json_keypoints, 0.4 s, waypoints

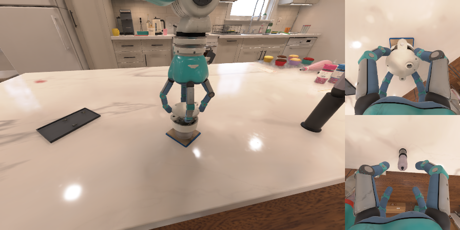R 428 -464 285, 0 0 -100, -57 -82 0, 74, tips 0 -44 123, 43 0 123, 0 43 123, -43 0 123. L 430 -64 90, 0 0 -100, -4 -100 0, 66, tips 0 40 123, 40 0 123, 0 -40 123, -40 0 123. Base. Head -5 35. Camera 165 -8 258, 82 -7 -57, -8 -100 0
{"right": {"points": [428.2, -464.4, 405.2, 454.4, -426.1, 285.0, 400.8, -502.8, 285.3], "thumb": [0.0, -43.8, 123.0], "index": [43.4, 0.0, 122.8], "middle": [0.0, 43.2, 122.7], "ring": [-43.2, 0.0, 123.0]}, "left": {"points": [430.5, -63.4, 210.3, 428.6, -106.6, 90.4, 432.3, -20.4, 90.3], "thumb": [0.0, 39.9, 122.8], "index": [40.1, 0.0, 122.9], "middle": [0.0, -39.8, 122.9], "ring": [-39.6, 0.0, 123.0]}, "base": [0.0, 0.0, 0.000], "head": [-0.085, 0.612]}

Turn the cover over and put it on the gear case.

{"right": {"points": [428.1, -464.4, 405.1, 454.5, -426.0, 285.0, 400.8, -503.0, 285.2], "thumb": [0.0, -44.2, 123.1], "index": [43.8, 0.0, 122.9], "middle": [0.0, 43.5, 122.8], "ring": [-43.6, 0.0, 123.0]}, "left": {"points": [430.8, -62.5, 206.9, 429.3, -99.4, 87.2, 431.7, -27.8, 86.5], "thumb": [0.0, 30.3, 121.0], "index": [25.5, -2.0, 120.1], "middle": [-2.0, -23.3, 119.1], "ring": [-24.1, -2.0, 119.9]}, "head": [-0.082, 0.612]}
